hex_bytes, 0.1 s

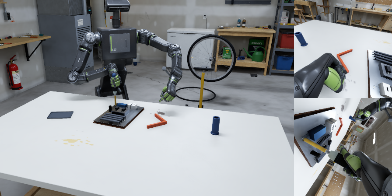R -242 547 1611, -46 25 -85, 89 4 -46, 0, tips 65 96 78, 21 31 70, 5 29 60, -11 28 55, -27 37 70. L 90 618 1557, -63 77 -8, -25 -10 96, 0, tips 21 -44 80, 17 -47 124, 6 -44 74, -10 -40 66, -22 -38 60. Base. Camera 1476, 0 36 93, 100 0 0

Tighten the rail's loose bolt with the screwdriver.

800800800800800800FEA800800800800800800800800800800800800800800800800800800800800800FFF800800800800800800800800800800800800800800800800800800
